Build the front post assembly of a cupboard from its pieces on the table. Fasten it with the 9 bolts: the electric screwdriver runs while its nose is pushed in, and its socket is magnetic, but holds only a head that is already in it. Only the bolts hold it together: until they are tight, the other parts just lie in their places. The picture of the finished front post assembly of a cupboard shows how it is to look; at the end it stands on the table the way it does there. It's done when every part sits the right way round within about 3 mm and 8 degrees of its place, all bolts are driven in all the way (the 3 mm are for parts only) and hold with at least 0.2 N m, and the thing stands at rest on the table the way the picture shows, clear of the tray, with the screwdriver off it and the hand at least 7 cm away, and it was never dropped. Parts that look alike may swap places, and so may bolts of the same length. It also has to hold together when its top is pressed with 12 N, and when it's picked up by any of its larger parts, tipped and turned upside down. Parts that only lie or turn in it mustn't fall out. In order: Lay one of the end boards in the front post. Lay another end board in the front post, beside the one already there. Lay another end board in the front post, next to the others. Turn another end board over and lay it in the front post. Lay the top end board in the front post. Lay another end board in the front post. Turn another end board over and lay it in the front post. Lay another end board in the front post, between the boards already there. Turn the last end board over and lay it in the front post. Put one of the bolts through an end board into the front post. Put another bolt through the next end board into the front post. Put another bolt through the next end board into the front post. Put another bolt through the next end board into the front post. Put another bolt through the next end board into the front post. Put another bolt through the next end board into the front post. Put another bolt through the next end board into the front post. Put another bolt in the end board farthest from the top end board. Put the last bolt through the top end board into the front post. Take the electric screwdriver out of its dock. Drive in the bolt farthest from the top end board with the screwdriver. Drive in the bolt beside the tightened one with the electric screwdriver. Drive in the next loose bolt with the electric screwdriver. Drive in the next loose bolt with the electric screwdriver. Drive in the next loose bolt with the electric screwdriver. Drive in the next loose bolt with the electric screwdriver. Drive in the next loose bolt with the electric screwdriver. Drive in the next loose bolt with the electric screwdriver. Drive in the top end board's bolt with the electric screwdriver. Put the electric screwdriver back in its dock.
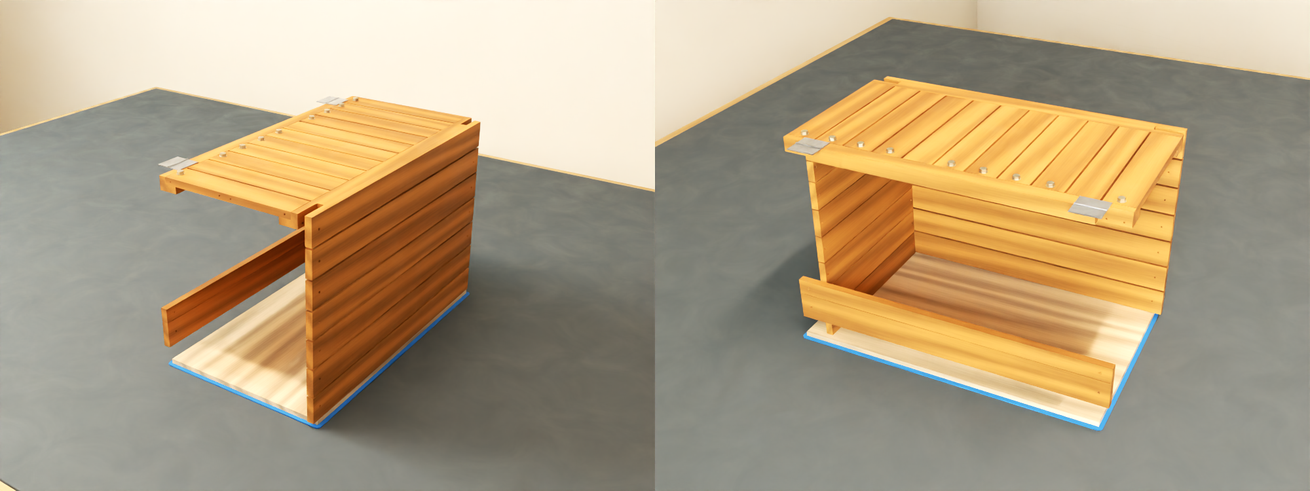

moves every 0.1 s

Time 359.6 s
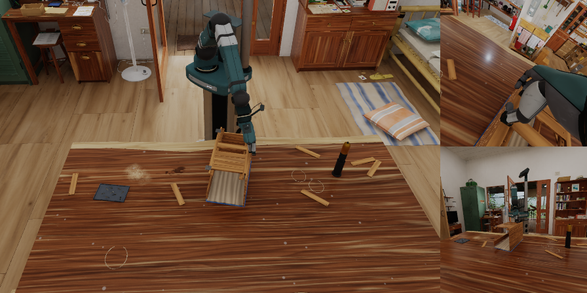C544 R542764521524597502501502400025t517519606i517575608m506544574e502662616

R552500517502489502500
R551500521502488502500t500499500i500501500
R551500523501488502500
R550500523501489502500t500499500
R549500523501489502500t500499500
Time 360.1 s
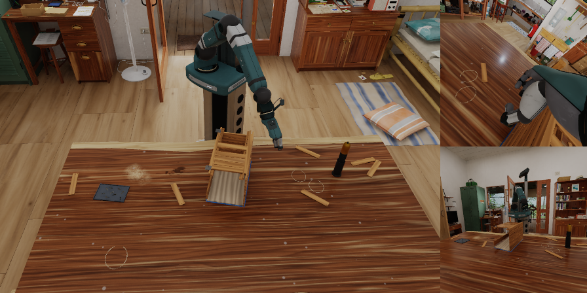C544 R568764530518598510522505403027t516518606i517576608m506544574e513665618

R547500524501489502500t500499500i500501499
R546500527501489502500
R545502529501489502500t500499500
R543507530501489502500
R541513531501489502500
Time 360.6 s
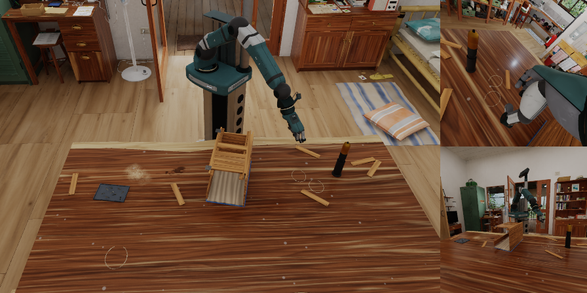C544 R592766544511598515541509409028t516517607i517577607m506544574e523669621

R538522530501490502500
R536529527500491502500
R532534524500492501500
R529536523500493501500
R526538523500493501500
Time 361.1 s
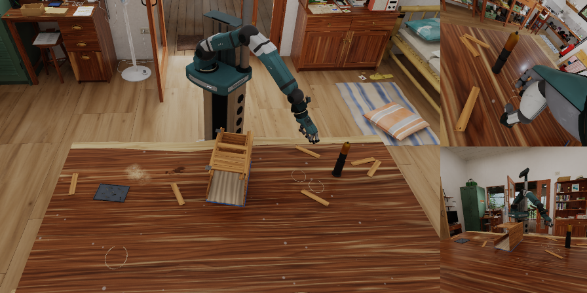C544 R610781557505598517555511418028t516517607i517577607m506544574e535679622

R525540523500493501500
R523541524500493501500
R522540525500493501500
R521538525500493501500
R519535523500494501500
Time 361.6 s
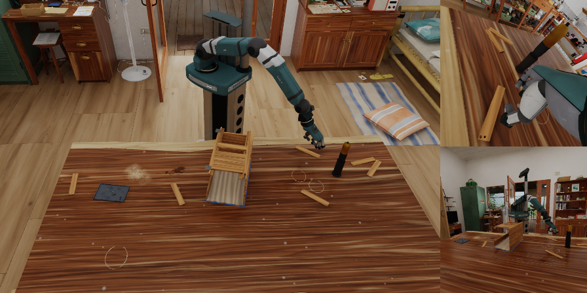C544 R623803569499598517566514426028t516517607i517577607m506544574e546695623

R517530521500495501500
R513524518500496501500
R508519512500497500500
R504515506
R502513502
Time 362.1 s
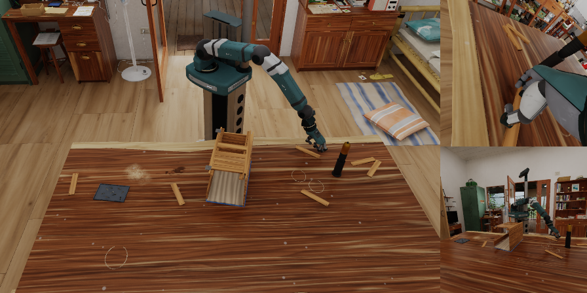C544 R629815577497598518570515430028t516517607i517577607m506544574e551705625

R500512500
R494508491500502500500
R487503481500504500500
R482500476500505500500
R478500475500505500500i499501501
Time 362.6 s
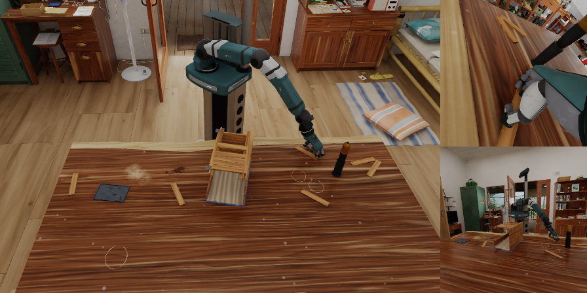C544 R624819570498598518567515427028t516517607i517577607m506544574e549708622

R475501476500505500500
R472500478500506500500
R469500483500505500500
R467499488500505500500
R466499493500505500500
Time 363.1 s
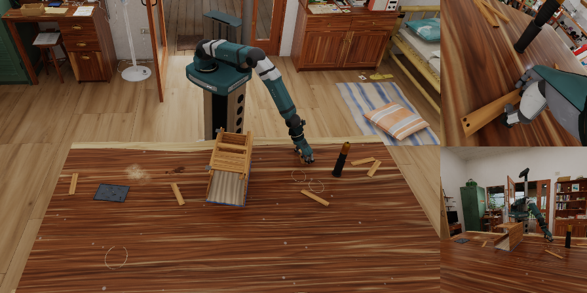C544 R609819561500598518559515421029t516517607i516578608m506544574e543703616

R465499497500504500500
R466500501500503500500
R467500503500503500500
R471501506500503500500
R477501508
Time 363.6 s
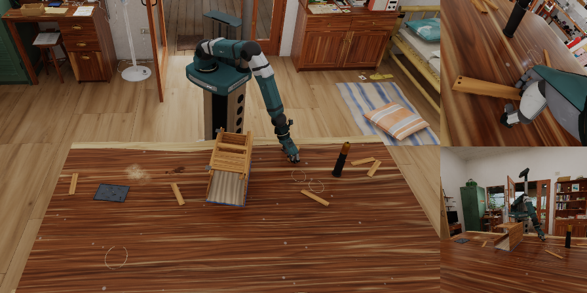C544 R592819562501599517554514417029t516517607i516578608m506544574e537693614

R492502512499498501500
R507501514498494500500
R514501516496492500500
R515501517496491499500
R516500518496491499500
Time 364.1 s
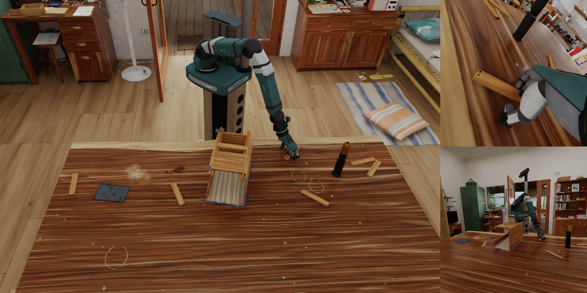C544 R594820570500599512562510422029t516517607i516578608m506544574e539691617

R516500518496492499500
R517500518496492499500
R517501518496491499500
R517501518496491499500
R516500516496492499500
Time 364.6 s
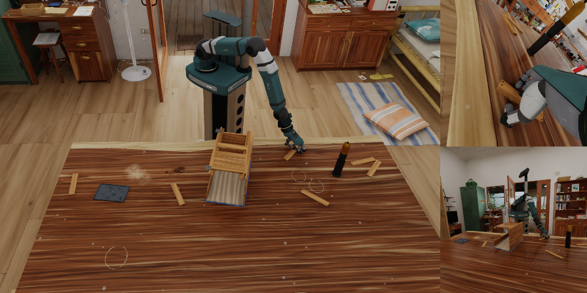C544 R603820578500600504574503433029t516517607i516578608m506544574e544692622

R512501513497494499500
R508504509498496499500
R504504505
hold
hold
hold
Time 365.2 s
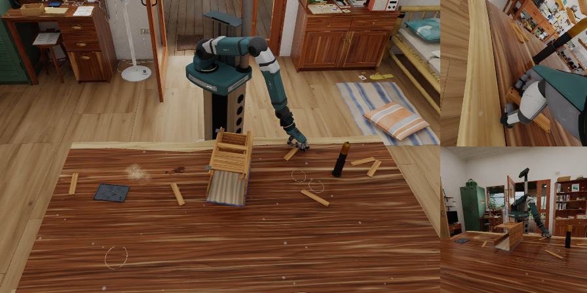C544 R607821582501600501578500437029t516517607i516577607m506544574e546693624

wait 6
Rt500499500
hold
hold
hold
hold
Rt500499501
hold
hold
hold
hold
Rt501498500
hold
hold
hold
hold
hold
Rt501505500i501493501
Rt501512500i501488501
R498502500i501488500
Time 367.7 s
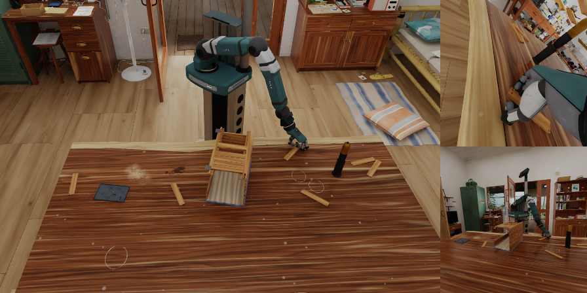C544 R607821582501600501578500437018t517524607i517569608m506544574e546693624

Rt501509500i501495500
Ri501495500
Rt499494499i500498499
Rt499495499i501495498m500500498
Rt500500498i501493497m500500497
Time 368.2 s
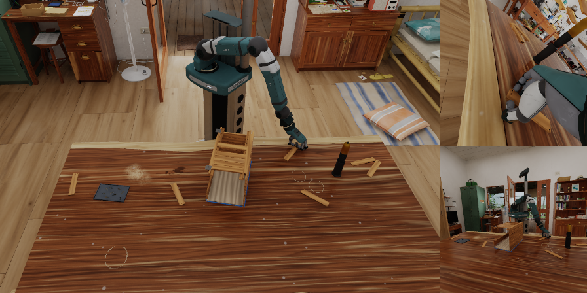C544 R607821582501600501578500437015t516524606i518563607m506544573e546693624

Rm500500497
Rt501507498i501493498m500500497
Ri501492498m500500497
Rm500500497
Rm500500497
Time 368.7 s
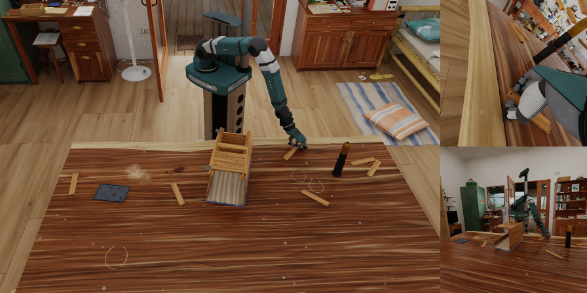C544 R607821582501600501578500437012t517526607i518563608m506544568e546693624

Ri502491496m500500497
Rm500500497
Rm500500497
Rm500501498
Rm500501498
Rt499504497
Ri501490496
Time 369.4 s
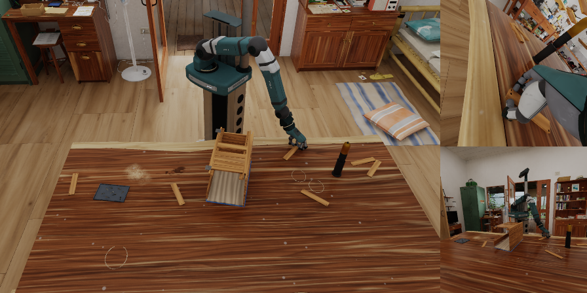C544 R607821582501600501578500437013t517526607i518563608m507545563e546693624

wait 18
Rt499504497
hold
hold
Ri502490495
hold
hold
hold
hold
hold
hold
hold
hold
hold
hold
hold
hold
Rt498504497
hold
hold
hold
hold
hold
R500501500
R501499500
R501497499
R500494499
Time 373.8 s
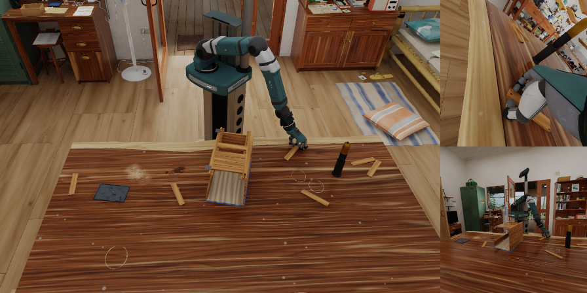C544 R607820582501600501578500437013t517527607i518563608m507545563e546692624

R499490499
R499485498
R500479498500502499500
R500471498500504496500
R499467498501506493500
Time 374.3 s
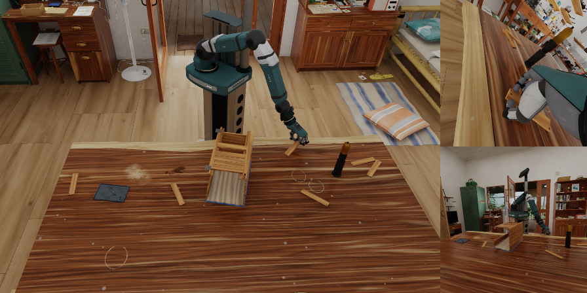C544 R607809581505600501575497434013t517527607i518563608m507545563e543685626

R498466498502509491500
R498469497502511488500
R499473496502512487500
R499477495503512487500
R499480496503511487500
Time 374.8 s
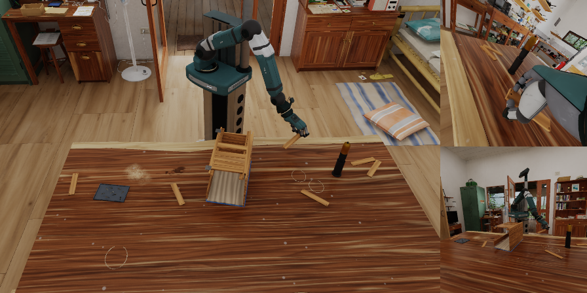C544 R607794579528596502558485420013t516527607i518563608m507545563e537674629

R499483496503511486500
R499485495503511485500
R499488495503510486500
R499491494503509486500
R499494494504509485500
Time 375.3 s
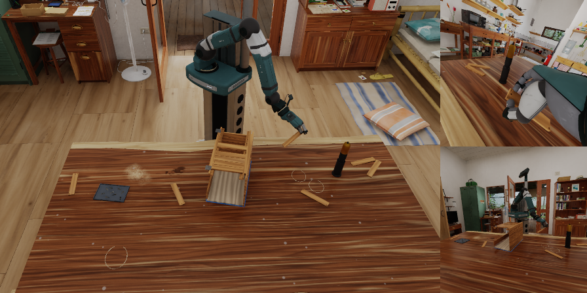C544 R607787576552585499537477410013t516527607i518563608m507545563e535672628

R499497495504509485500
R500499495504508484500
R500500495504508484500
R499501495504507484500
R499502495504507484500
